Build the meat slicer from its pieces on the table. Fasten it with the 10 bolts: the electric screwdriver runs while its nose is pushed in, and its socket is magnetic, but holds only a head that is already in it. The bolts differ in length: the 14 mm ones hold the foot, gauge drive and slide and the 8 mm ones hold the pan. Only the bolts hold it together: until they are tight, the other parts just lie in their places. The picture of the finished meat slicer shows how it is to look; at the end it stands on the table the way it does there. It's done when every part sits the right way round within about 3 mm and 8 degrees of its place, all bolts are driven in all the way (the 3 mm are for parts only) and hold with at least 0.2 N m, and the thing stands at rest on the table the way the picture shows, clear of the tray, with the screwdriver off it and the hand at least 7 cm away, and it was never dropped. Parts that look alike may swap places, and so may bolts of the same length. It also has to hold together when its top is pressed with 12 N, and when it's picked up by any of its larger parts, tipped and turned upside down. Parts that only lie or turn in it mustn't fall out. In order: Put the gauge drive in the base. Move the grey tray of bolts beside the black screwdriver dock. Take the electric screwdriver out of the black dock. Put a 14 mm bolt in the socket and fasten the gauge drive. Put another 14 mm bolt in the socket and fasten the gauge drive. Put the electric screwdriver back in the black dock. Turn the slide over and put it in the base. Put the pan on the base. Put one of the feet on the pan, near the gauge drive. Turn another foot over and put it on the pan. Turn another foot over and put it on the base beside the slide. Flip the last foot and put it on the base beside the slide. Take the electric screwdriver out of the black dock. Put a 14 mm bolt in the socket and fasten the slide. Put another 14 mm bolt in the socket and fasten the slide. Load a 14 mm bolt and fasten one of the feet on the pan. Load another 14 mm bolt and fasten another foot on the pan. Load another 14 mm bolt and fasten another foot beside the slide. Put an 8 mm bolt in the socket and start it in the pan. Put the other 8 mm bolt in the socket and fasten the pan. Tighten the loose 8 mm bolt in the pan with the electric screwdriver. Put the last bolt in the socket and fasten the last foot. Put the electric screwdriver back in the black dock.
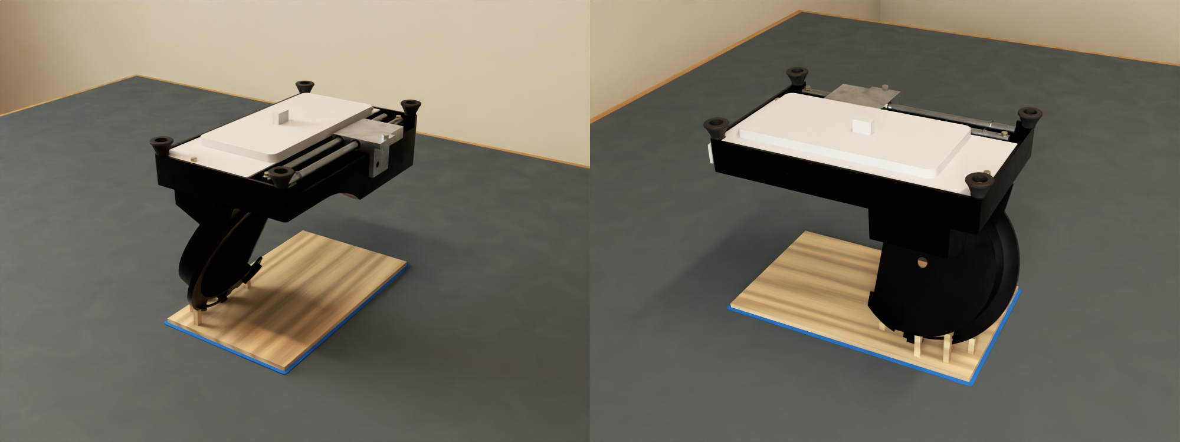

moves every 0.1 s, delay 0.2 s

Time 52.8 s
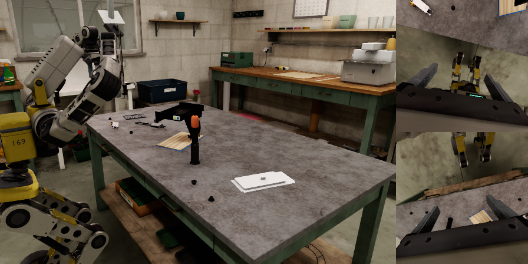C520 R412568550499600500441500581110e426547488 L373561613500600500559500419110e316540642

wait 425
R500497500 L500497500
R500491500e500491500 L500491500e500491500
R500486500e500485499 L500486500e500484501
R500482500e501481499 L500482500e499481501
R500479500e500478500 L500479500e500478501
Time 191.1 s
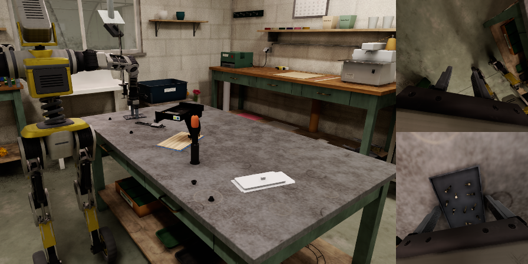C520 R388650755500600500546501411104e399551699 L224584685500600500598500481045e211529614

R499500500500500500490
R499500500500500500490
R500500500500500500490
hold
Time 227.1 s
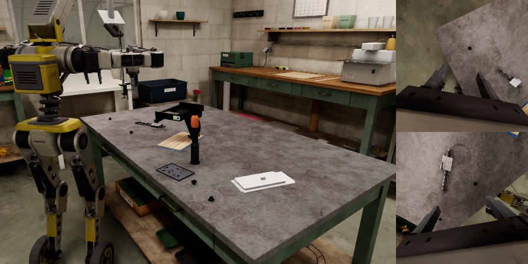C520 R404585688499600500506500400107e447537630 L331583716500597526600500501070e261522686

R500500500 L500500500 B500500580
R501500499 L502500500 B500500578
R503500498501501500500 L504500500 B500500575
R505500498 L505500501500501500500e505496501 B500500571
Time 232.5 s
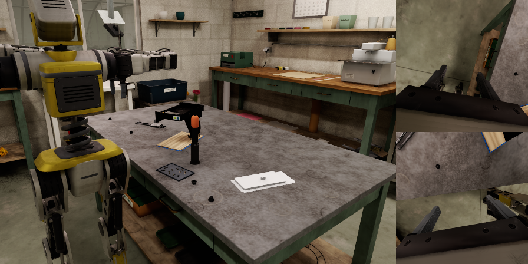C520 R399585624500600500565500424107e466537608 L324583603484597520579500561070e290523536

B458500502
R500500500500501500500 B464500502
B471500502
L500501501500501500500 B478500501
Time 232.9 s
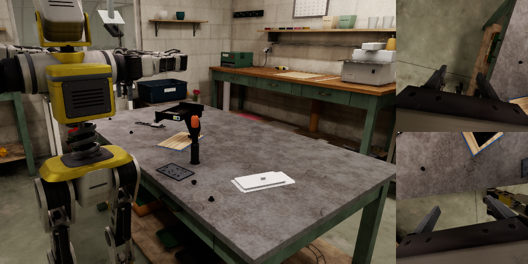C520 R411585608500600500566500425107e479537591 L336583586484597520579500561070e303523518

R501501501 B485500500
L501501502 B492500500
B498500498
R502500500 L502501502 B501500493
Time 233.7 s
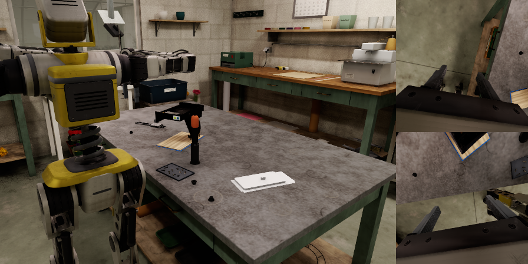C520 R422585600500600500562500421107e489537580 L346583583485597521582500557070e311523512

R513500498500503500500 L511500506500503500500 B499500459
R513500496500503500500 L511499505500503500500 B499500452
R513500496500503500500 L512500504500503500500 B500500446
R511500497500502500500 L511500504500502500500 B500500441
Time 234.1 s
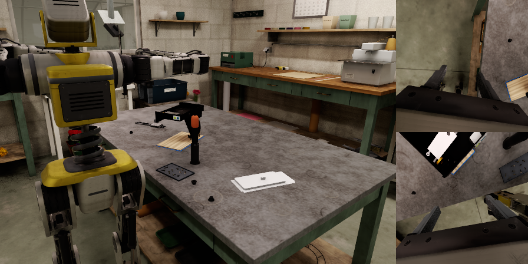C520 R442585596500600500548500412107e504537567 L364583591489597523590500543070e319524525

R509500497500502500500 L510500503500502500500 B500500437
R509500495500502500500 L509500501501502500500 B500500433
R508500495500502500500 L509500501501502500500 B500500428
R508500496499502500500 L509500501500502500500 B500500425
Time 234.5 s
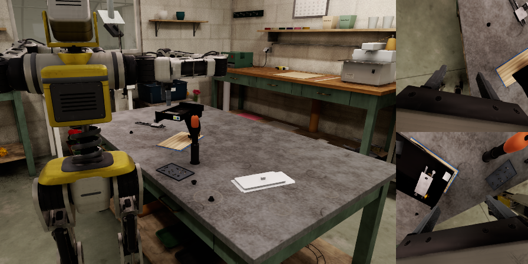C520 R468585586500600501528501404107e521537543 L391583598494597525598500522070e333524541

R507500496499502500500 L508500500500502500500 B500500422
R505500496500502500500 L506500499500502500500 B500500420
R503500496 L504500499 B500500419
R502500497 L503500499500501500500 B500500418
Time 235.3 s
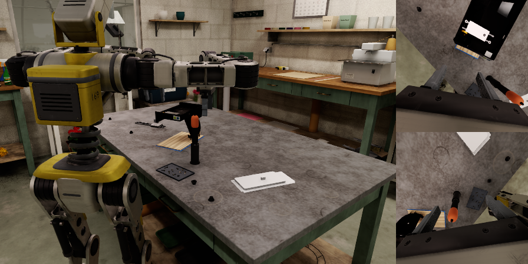C520 R515585540500600500476500403107e539536477 L455583590507597524595500469070e376525567

R499500503 L497500501 B500500423
R498500504 L496499502500499500500 B500500426
R498500504500499500500 L496499503 B500500430
R498500505 L495500504500498499500e495496502 B500500434
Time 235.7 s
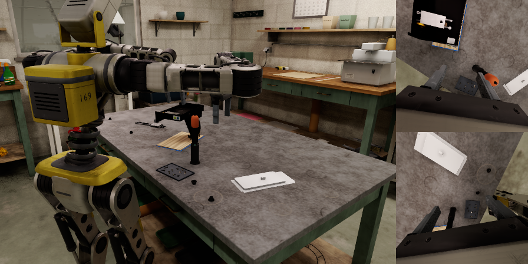C520 R527585513500600500453500412107e535536445 L480583575513597522585500448070e399525572

R499500507500498500500e503500508 L495500505 B500500438
R499499508 L494500506500498500500 B500500443
R499500509500498500500 L494500506500498500500 B500500449
R499501510500497500500 L493501507500498500500 B500500454
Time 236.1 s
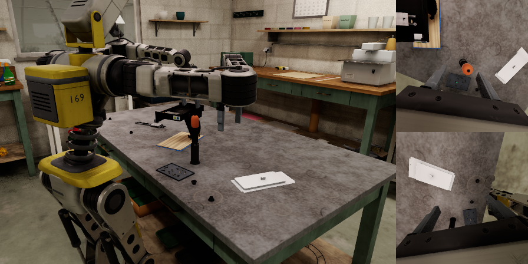C520 R531585492500600501438500421107e527537422 L497583561517597519575500433070e417524573

R499500511 L493500508500498500500 B500500460
R499500512500498500500 L493500509500497500500 B500500467
R499500513499497500500 L492500510500497500500 B500500474
R499500513499497500500 L492500510500497500500 B500500481
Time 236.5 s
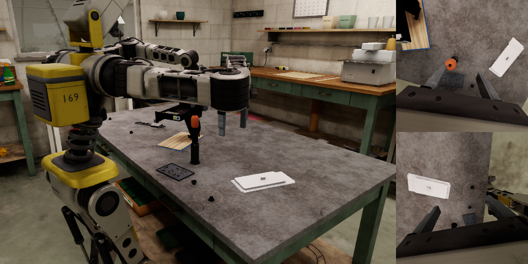C520 R532585479500600501430500428107e521537409 L505583552519597517568500426070e429523573

R500500513500497500500 L492500511500497500500 B500500488
R500500514501497500500 L492500511500497500500
R499499513500497500500 L492500510500497500500
R499499510500497500500 L493500508500498500500
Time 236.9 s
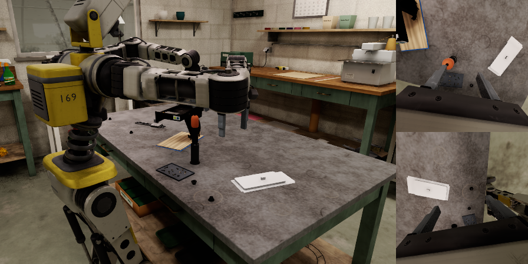C520 R532585479500600500430500429107e520537407 L505583551519597517567500426070e432523575

R500500506 L496500505
L499500501500499501500
R500500501 L500500500
L500500500500500500500
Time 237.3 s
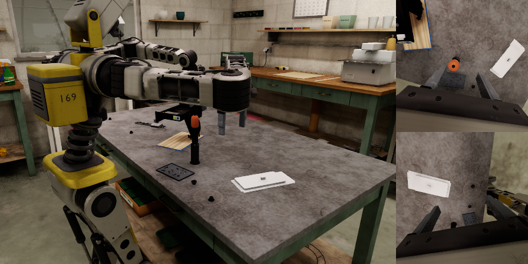C520 R532585483500600500432500426107e522538411 L502583554519597518569500428070e429523578

hold
hold
hold
hold
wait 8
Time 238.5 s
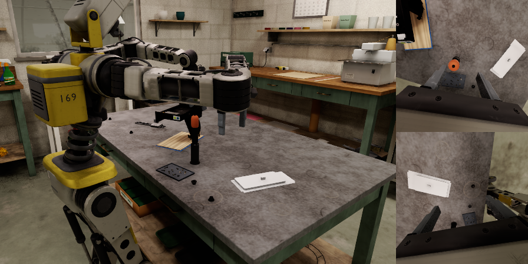C520 R532585483500600500432500426107e522538411 L503583554518597518570500428070e429523578

L498502502
L495505505
L493508507
L492509509
L494507507
hold
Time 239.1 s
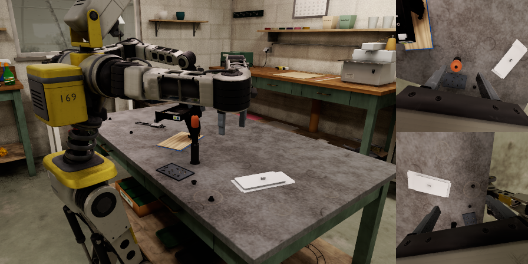C520 R532585483500600500432500426107e522538411 L501585556518597518570500428070e427524580

hold
hold
hold
hold
hold
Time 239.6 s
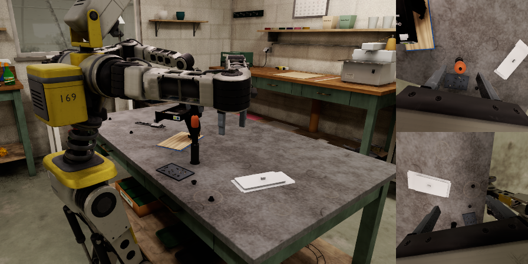C520 R532585483500600500432500426107e522538411 L499587558518597518570500428070e426525581

hold
hold
L499500500
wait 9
L500501500
L500505501
L501511502
L501519503
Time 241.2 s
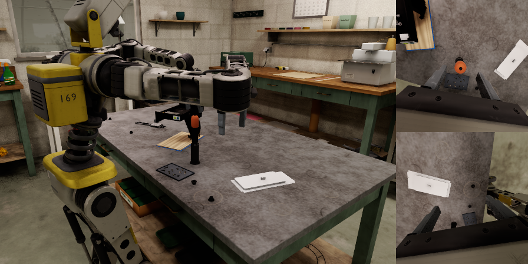C520 R532585483500600500432500426107e522538411 L499587558518597518570500428070e426525582

L501525503
L501525503
L501523502
L501521502e502508499
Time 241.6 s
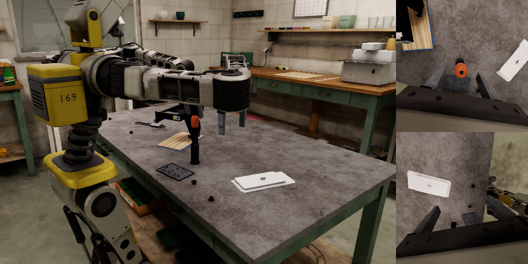C520 R532585483500600500432500426107e522538411 L499595559518597518570500428070e426529582

L501519502
L501516501
L501513501500500500484
L501508501
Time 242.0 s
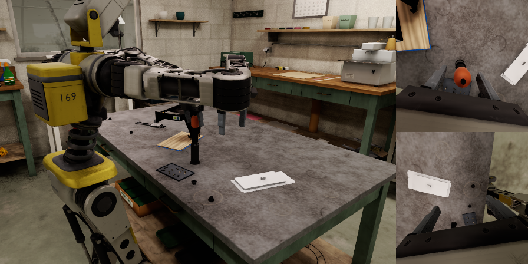C520 R532585483500600500432500426107e522537411 L500604560518597518570500428070e427534581

L501504501
hold
hold
L500500499500500500469
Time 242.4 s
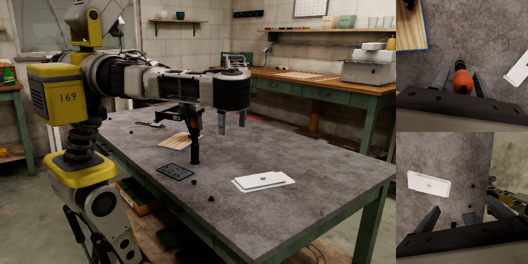C520 R532585483500600500432500426107e522537411 L500608560518597518570500428054e428536581

hold
L499500500
hold
hold
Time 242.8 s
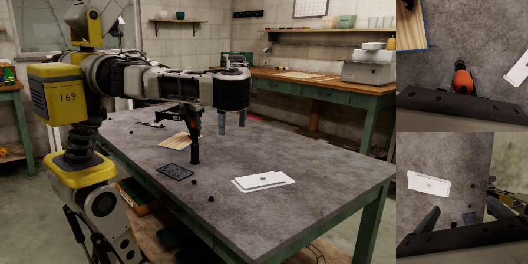C520 R532585483500600500432500426107e522537411 L500608560518597518569500428034e428536581

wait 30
R499501501500501500496 L500499500
R496503503500503500500 L500497500
R492506507500506500484 L500493500
R486512512500512500500 L501486500
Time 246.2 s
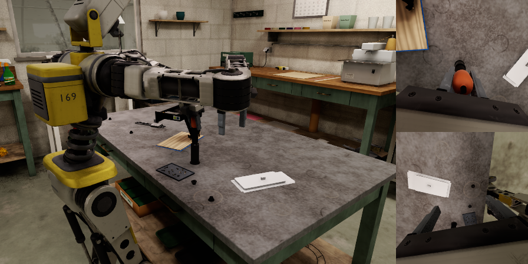C520 R532585483500600500432500427106e522537412 L500608560519597518569500428034e427536581

R479517516500518500482 L501480500
R474521521500522500500 L500472500
R471524523500525500481 L500466500e497481501
R470525524500526500500 L501461500
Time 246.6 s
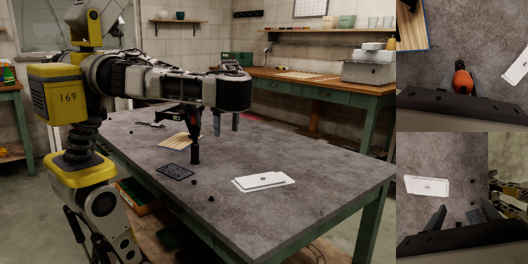C520 R526590488500600500420500440072e524539416 L500603560518597518570500428034e427534581

R470525524500526500481 L500459499
R470525525500527500500 L496460501
R470525524501527500484 L490462504e488479504
R471524524501527500500e502516533 L482465508500501500500
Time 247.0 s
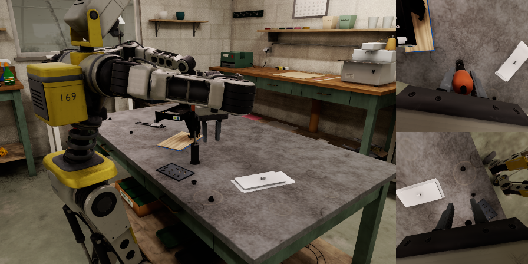C520 R513601498500600499403500475034e527544428 L500587560518597518570500428034e426526582

R470525524500526501493 L476467511500502500500
R470526525500526500500 L471470513500502500500
R470527525501527500500 L467472514500503500500
R470526525501527500500 L466472514500503500500
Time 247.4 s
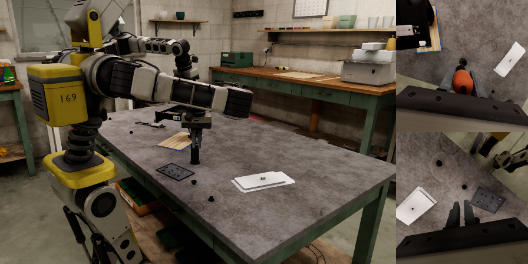C520 R500612509499600499401500515011e528552443 L493571563519597518568500427034e418517585

R470524525500526500500 L466472514500502500500
R474521523500523500500 L466472516500502500500e464489509
R479517519501519500503 L466473517500503500500
R485512513501513500500 L469476514
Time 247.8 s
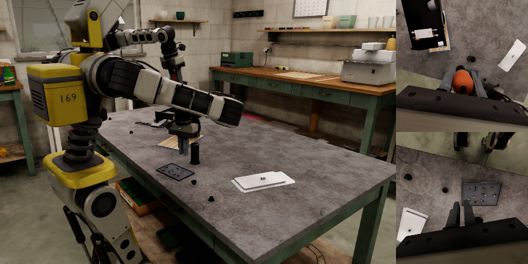C520 R486624520500600499415500553011e524563459 L478559569520597517565500424034e403513591

R491507507501508500496 L474481510500502500500
R496503503 L482487507
L490492505
L496496502
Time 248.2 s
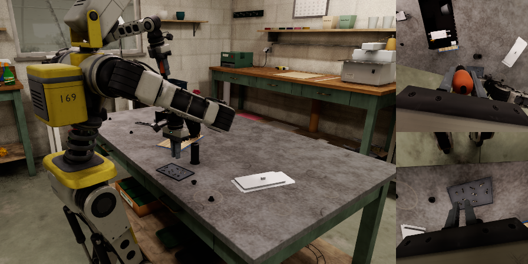C520 R479629526500600499428500570010e519569467 L465549576521597516562499422034e388510594

hold
hold
hold
hold
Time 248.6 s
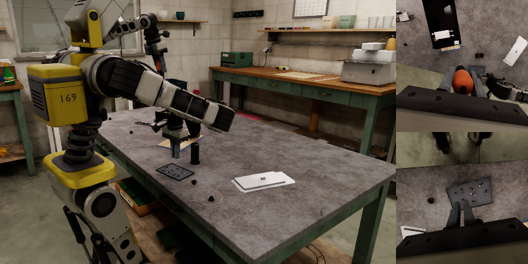C520 R479630527500600500429500570009e519569467 L462547577521597516562500422034e386510595

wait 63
R500504500
R499510501
R499520501e496505502
R499529501500500501500
R500532501
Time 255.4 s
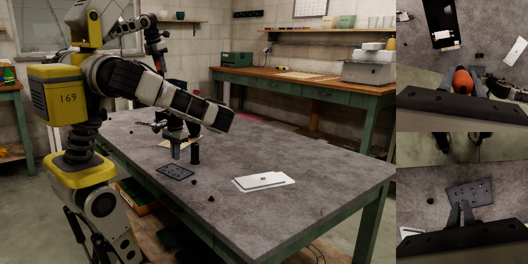C520 R479632527500600500429500570009e519570467 L462547577521597516562500422034e386510595

R500529500500500500500
R500521500
R500514500
R500509500
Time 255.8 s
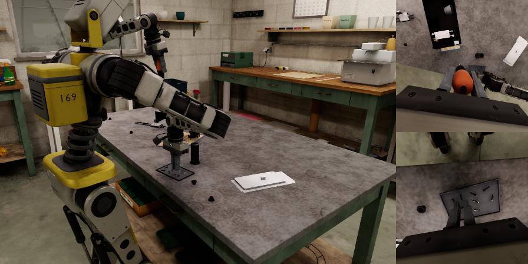C520 R479645527499600499429500570009e516575467 L462547577521597516562500422034e386510595

R500505500
R500502500
R500501500
hold
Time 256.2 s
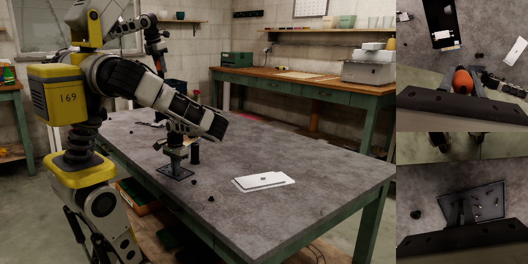C520 R479649527499600499429500570009e514577467 L462547577521597516562500422034e386510595

hold
R500501500500500500503
R500501500500500500503
R500501499499500500496
hold
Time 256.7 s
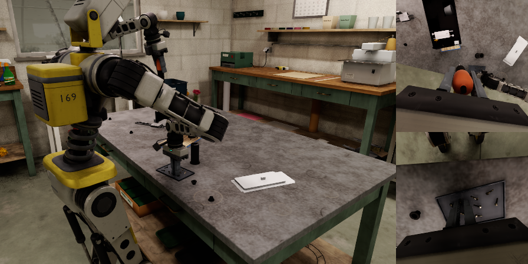C520 R479649527499600500429500570012e514577467 L462547577521597516562500422034e386510595

R500501499500500500500
hold
R499500498
hold
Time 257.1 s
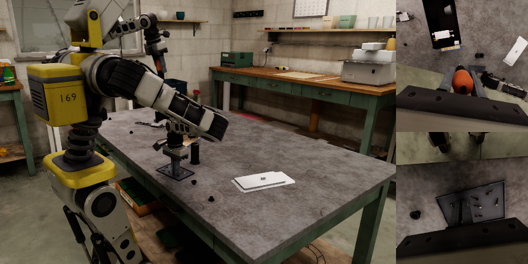C520 R479649527499600499429500570004e514577467 L462547577521597516562500422034e386510595

R499500498
R499500499500500500495
hold
hold
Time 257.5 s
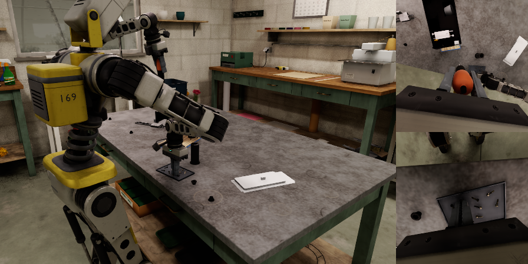C520 R478649527499600499429500570004e514577467 L462547577521597516562500422034e386510595

hold
hold
hold
hold
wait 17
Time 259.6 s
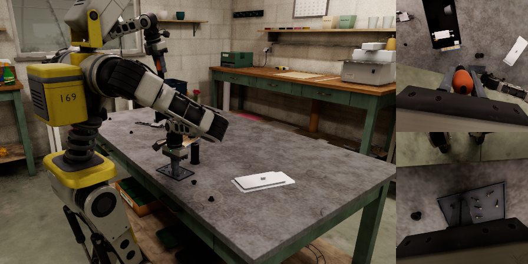C520 R478649527499600499429500570002e514577467 L462547577521597516562500422034e386510595

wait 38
R500498500 L501501498
R500496499 L503503495
R501491498500501500500 L508508489
R502486497500502500500 L513512483
R505484491500506500500 L517516477
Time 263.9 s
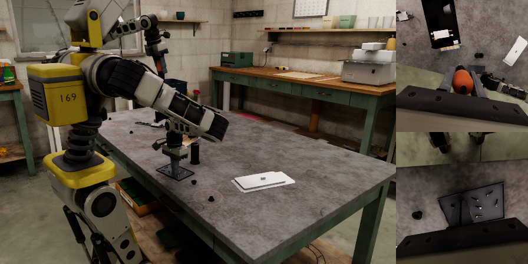C520 R478648526499600499429500570002e515577467 L463548575521597516562500422034e387510595

R508485484500512501500e510492484 L519519472e527498493
R513489475499518501500 L521520469
R518494467499523502500 L522519469
R521496463498526503500 L521519470
